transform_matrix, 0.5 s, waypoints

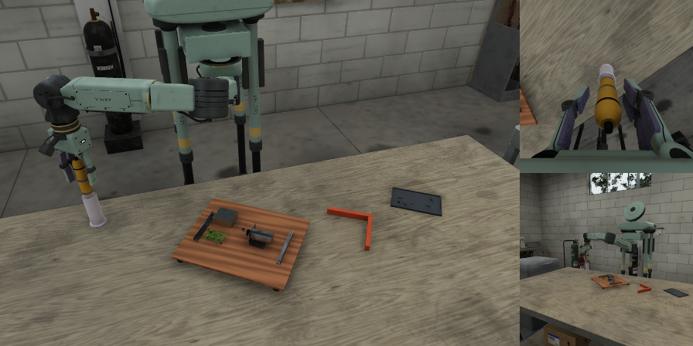R 445 -441 171, 0 -1 -100, -64 -77 1, 56. Base. Camera 1392 -207 779, -78 22 -58, 28 96 -1
matrix: 0.767 -0.642 -0.003 0.445 -0.642 -0.767 -0.014 -0.441 0.007 0.013 -1.000 0.171; gripper: 0.056
base: 0.000 0.000 0.000

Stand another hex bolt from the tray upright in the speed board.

matrix: 0.791 -0.611 -0.009 0.450 -0.611 -0.791 -0.010 -0.435 -0.001 0.013 -1.000 0.257
